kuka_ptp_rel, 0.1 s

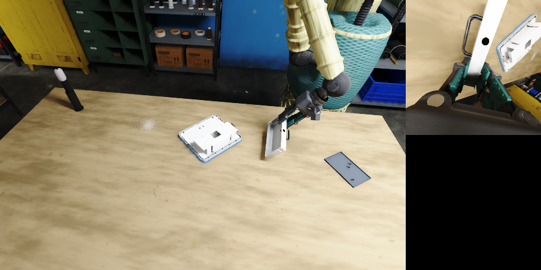R joints 159 23 16 125 -62 -70 55, 570 -332 111, -5 -51 -86, -7 -85 52, 24. Torso joints 394. Base. Camera 1299 -559 750, -67 -12 -73, -17 99 -1

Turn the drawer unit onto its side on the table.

PTP_REL {A1 1.09, A2 2.40, A3 -0.22, A4 -0.10, A5 0.63, A6 0.76, A7 -2.12}
GRIP(13.7)
